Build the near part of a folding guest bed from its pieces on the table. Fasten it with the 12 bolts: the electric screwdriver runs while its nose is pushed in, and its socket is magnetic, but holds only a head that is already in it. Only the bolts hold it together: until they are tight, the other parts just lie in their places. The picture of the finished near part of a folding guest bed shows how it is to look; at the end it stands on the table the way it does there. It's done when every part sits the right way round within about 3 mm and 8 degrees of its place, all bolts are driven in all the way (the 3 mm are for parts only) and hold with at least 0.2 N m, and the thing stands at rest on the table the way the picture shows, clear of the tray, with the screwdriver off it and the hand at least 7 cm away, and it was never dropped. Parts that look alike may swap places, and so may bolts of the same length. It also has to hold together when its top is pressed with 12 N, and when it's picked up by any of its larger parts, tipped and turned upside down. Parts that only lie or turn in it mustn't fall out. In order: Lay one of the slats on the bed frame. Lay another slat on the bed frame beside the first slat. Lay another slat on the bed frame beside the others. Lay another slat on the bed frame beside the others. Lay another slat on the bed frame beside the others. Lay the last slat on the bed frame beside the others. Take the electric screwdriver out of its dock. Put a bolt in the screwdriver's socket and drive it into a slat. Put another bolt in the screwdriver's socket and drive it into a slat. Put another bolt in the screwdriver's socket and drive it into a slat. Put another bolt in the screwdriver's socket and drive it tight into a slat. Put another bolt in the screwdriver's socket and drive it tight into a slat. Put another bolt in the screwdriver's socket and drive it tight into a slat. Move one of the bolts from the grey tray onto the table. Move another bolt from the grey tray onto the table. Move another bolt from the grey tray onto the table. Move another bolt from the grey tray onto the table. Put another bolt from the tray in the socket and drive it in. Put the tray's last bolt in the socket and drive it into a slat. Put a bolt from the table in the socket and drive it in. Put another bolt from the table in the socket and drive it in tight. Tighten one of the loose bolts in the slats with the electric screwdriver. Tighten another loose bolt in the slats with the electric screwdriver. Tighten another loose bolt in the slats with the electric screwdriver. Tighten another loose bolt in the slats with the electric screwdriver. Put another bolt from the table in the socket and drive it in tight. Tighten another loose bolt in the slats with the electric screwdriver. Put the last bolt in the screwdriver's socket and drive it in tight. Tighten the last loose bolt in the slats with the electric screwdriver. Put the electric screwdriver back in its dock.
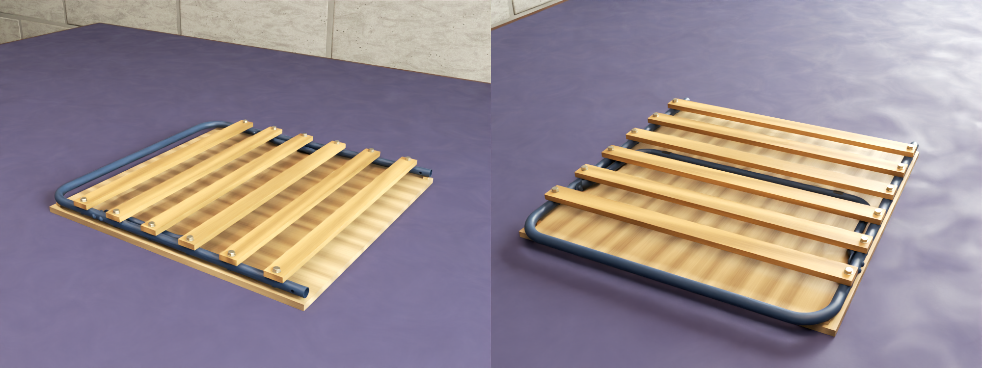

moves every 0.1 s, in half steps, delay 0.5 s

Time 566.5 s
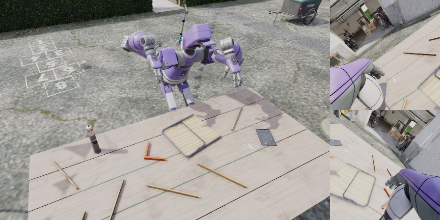C540 R485670534500600501543500410096t515488623i521606624m504606625r487607622e430648611 L598674525500600500458500591096t515512623i521394624m504394625r487393622e623675592

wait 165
Li501500500r500505501
Lm501500500r500528499
Li502500500m502500500r501560478
Lr502558452
Lr505532448
Lr502508471
hold
Lr500499496
hold
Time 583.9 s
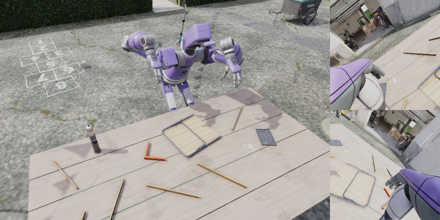C540 R485670534500600501543500410096t515488623i521606624m504606625r487607622e430648611 L598674525500600500458500591096t515512623i523395624m505394625r486443610e623675592

L503508501500498500500t500499500i500502501m500501500
L513528505500492500500t500493502i500505502m500503501r500500499e520512510
L526548508500488500500t500484504i500511503m500508501r500500497e539516521
L536566510500482500500t501467504i500519503m500517501e551516533
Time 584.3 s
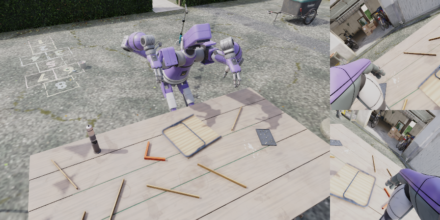C540 R485670534500600501543500410096t515488623i521606624m504606625r487607622e430648611 L598674525500600500458500591096t515512623i523394624m506394625r490461569e623675592

L541578512500480500500t501468502i499517501m500517499r500500497e556514538
L546586513500478500500t502463497i499519499m500519498r500500497e556510544
L547592515501476502500t501480495i499512498r500500497e549508543
Re500498500 L546586513501476502500t499512497i501503498m500506500r500500504e544504541
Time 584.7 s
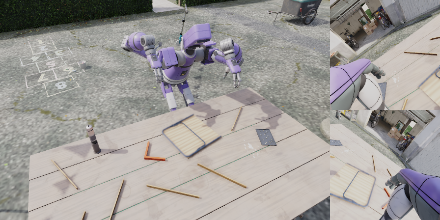C540 R484670534500600500543500410096t515488623i521606624m504606625r487607622e430648611 L600678526500600500454500589096t515508624i523398626m506396626r490459566e627678594

L547596515501476502500t498514500i502504499m500508501
L544588514500476500500t499517500i501498499m500501500
L547588515500474500500
L547592515500476500500t500505500i500497500e520542524
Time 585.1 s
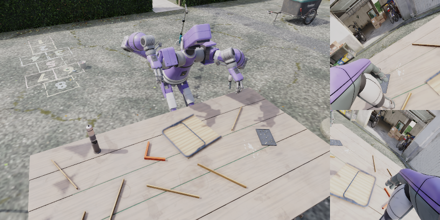C540 R485670534500600500543500410096t515488623i521606624m504606625r487607622e430648611 L609695528501600499442501581032t516467626i522422627m506418625r490459561e638680602

L546592513500476500500t500499500i500502500m500502500
L544588514500476500500
L542580513500478500500t500497500i500503500
L536568511500484500500t500493499i500502500m500502500
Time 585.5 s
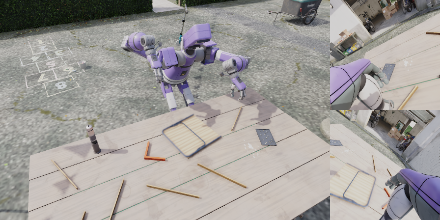C540 R485670534500600501543500410096t515488623i521606624m504606625r487607622e430648611 L618714531500600500428500569041t515481624i524425625m506424625r490459566e645688608

L528550507500488500500t501483497i499507499m500506499r500500497
L512524503t502475493i499512498m500511497
Lt499505501i500499501m501499501r500500501
L500500500t499514503i501494501
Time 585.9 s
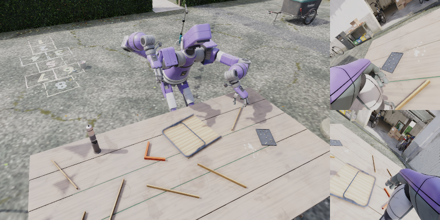C540 R485670534500600500543500410096t515488623i521606624m504606625r487607622e430649611 L628733535500600500417500556041t515482624i523425625m506425625r490459566e648697613

Lm500494502
hold
hold
hold
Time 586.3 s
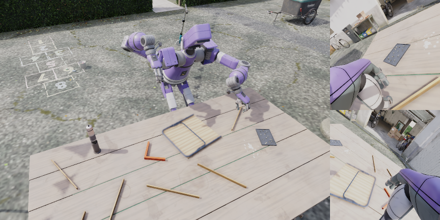C540 R485670534500600501543500410096t515488623i521606624m504606625r487607622e430649611 L633742536500600500413500549013t517462620i523435624m506433623r490459563e648700614

hold
hold
hold
hold
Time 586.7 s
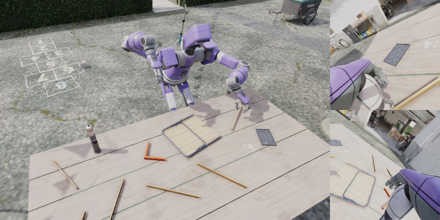C540 R485670534500600501543500410096t515488623i521606624m504606625r487607622e430649611 L633742536500600500413500550038t515479624i524427625m506427625r490459566e648700614

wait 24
Lt500499500i500501500m500501500
L496514502500498500500e499500498
L494534505t500498500
L492552506501498497500m500501500
L494562505t500494499i500502500m500503499r500500499
L493560503500498500500t501489498i500505499m500505498r500500497
L495554503t501486497i499507499m500507498
L499540503r500500497
L501530502t500492498i499505499m500505499r500500497e496506502
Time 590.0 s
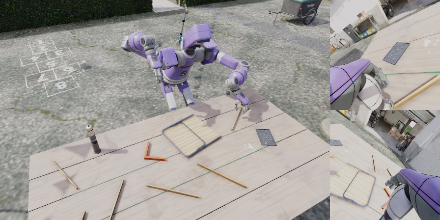C540 R485670534500600501543500410096t515488623i521606624m504606625r487607622e430649611 L632746536500600500413500549035t515478624i524428625m506428625r490459566e648703615

L501520502t500494498i500505499m500504499r500500497
Lt500495499m500504500r500500497
L500502500i500503500m500503500r500500497
Li500502500
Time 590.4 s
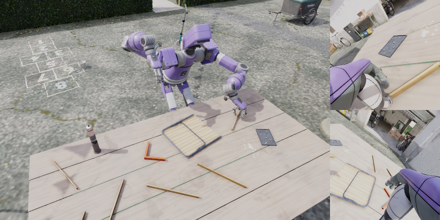C540 R485670534500600501543500410096t515488623i521606624m504606625r487607622e430649611 L631758537500600500412500548017t516466622i523434624m506434623r490459563e647708615

Lt500497500i500502500m500503500r500499498
Lt500496499i500503499
Lt500495499i500503500m500504500r500499498
Li500504500m500504499r499499499
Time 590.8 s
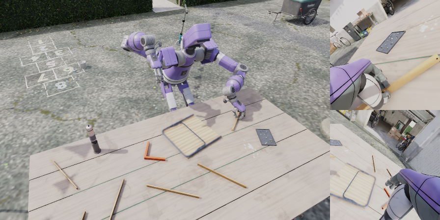C540 R485670534500600500543500410096t515488623i521606624m504606625r487607622e430648611 L631762537500600500412500548005t516459620i523439623m506439623r490459559e646708615

Lt501494499
Lt501493498i499504499m500505498
Li499504499
Lt501492497i499505499
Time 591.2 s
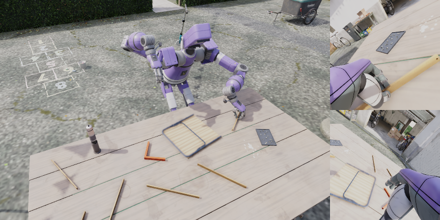C540 R485670534500600501543500410096t515488623i521606624m504606625r487607622e430648611 L631762537500600500412500548003t516458621i523441623m506441624r490458557e646708615

hold
hold
Lt501491497m499505499
hold
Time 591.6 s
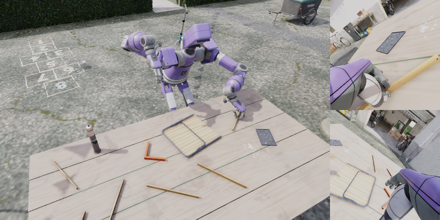C540 R485670534500600500543500410096t515488623i521606624m504606625r487607622e430648611 L631761537500600500412500548001t516458622i523442624m506442624r489457556e646708615

hold
Li500505498m500506497
Lt501490496
hold
Lm500505498
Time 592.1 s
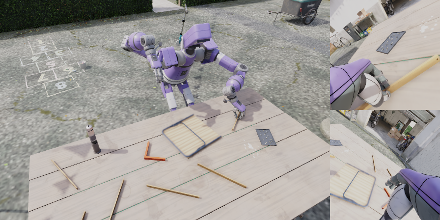C540 R485670534500600500543500410096t515488623i521606624m504606625r487607622e430648611 L631761537500600500412500548001t516458622i523442625m506442624r489457556e646708615

hold
hold
hold
hold
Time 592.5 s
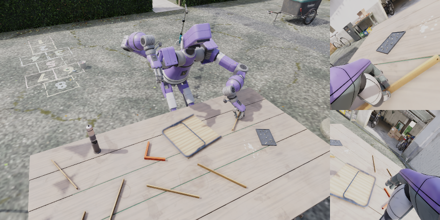C540 R485670534500600500543500410096t515488623i521606624m504606625r487607622e430648611 L631761537500600500412500548001t517458622i524442624m506442624r489457556e646708615

hold
hold
hold
hold
hold
Lt502490496
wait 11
Lt501489496
hold
hold
Lt502489496
hold
hold
hold
hold
hold
L500500500
L494484501500504500500
L485462501500512500500
L473444499500524500500m499506498
L461436501500536500500
L448442498500546500500
L438452496500554500500i499506498e509472500
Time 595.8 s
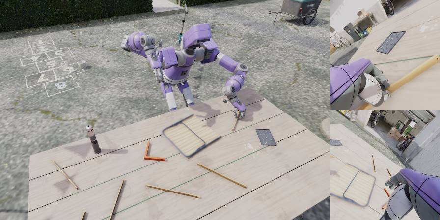C540 R485670534500600501543500410096t515488623i521606624m504606625r487607622e430648611 L630760537500600500413500549001t517458622i524442625m506442624r489457556e647708615

L433462490500558500500t501489495
L430470489500560500500
L430476483501560502500
L431482482501560502500
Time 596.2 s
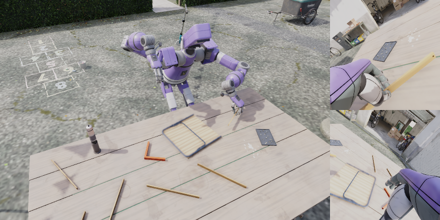C540 R485670534500600501543500410096t515488623i521606624m504606625r487607622e430648611 L622748537501600500427501568000t517458622i524442625m506443625r489457556e649703616

L434488478500560500500e490490485
L433492475500560500500
L435496471501558502500
L434498469499560503500t500489496
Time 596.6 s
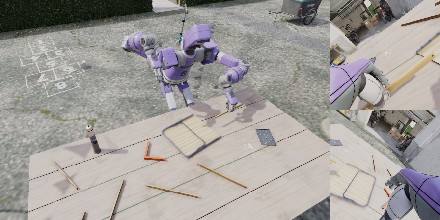C540 R485670534500600500543500410096t515488623i521606624m504606625r487607622e431649611 L608741535501600500463501593000t517457622i524442625m506443625r489457556e649699615

L434500465499560503500
L435504462500560500500
L435510460500560500500
L433516457498560501500e444506451
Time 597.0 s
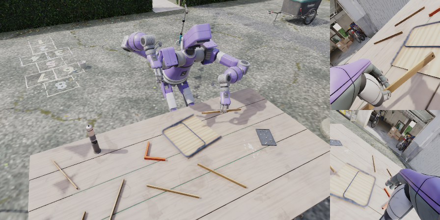C540 R485670534500600501543500410096t515488623i521606624m504606625r487607622e430649611 L593739530501600500506500600000t517457622i524442625m506443625r489457556e645698610

L439524456498556501500
L445532455500552500500
L456538463500540500500
L467538472498530501500
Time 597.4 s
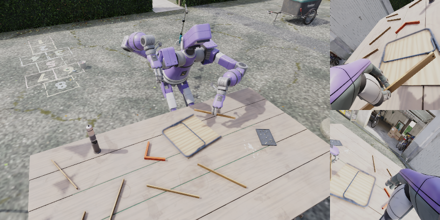C540 R485670534500600500543500410096t515488623i521606624m504606625r487607622e430649611 L579740522500600500549500587000t517458622i524442625m506443625r489457556e637699602

L484528485497518499500r500499499
hold
hold
hold
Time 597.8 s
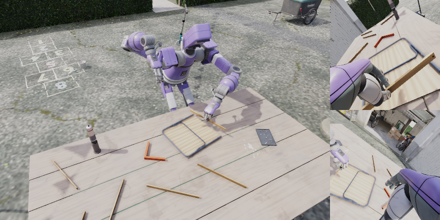C540 R485670534500600501543500410096t515488623i521606624m504606625r487607622e430648611 L567746513500600501577500564000t517458622i524442625m506443625r489457556e622702592

hold
hold
hold
hold
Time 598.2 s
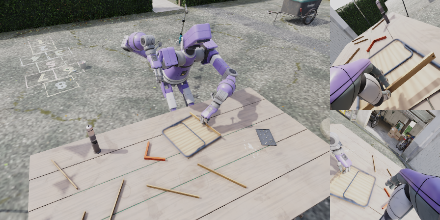C540 R485670534500600500543500410096t515488623i521606624m504606625r487607622e430648611 L565750512500600500582500557000t517458622i524442625m506443625r489457555e618704590

Lt500488495
hold
hold
hold
Lm500506497
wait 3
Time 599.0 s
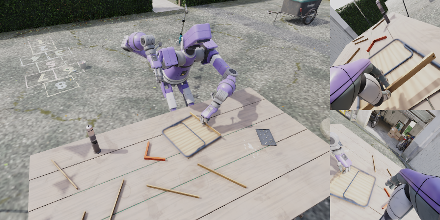C540 R485670534500600501543500410096t515488623i521606624m504606625r487607622e430648611 L565750512500600500582500558000t517457622i524442625m506443625r489456555e618704590

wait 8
Lt501488495
hold
hold
hold
hold
hold
hold
hold
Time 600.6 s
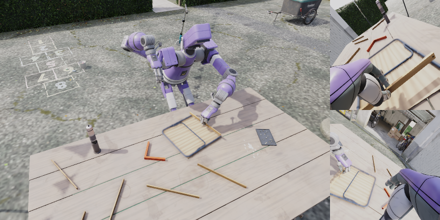C540 R485670534500600501543500410096t515488623i521606624m504606625r487607622e430648611 L565750512500600500582500558000t517458622i524442625m506443625r489456555e618704590

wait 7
L499502498499500503500
L498506501499502503500
L498510501497504504500
L496510502496506506500
L496510502496504506500
L498510501496504506500
L498512501496506506500
L499512503497506504500
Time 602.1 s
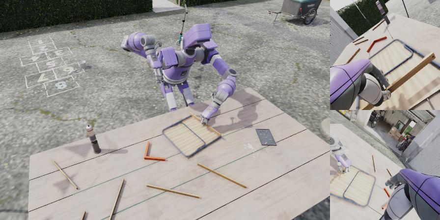C540 R485670534500600501543500410096t515488623i521606624m504606625r487607622e430648611 L564751512498600499583502556000t517458622i524442625m506443625r489456555e618705590

L498510501497504504500
L498510501497504504500
L498510501
L500508500
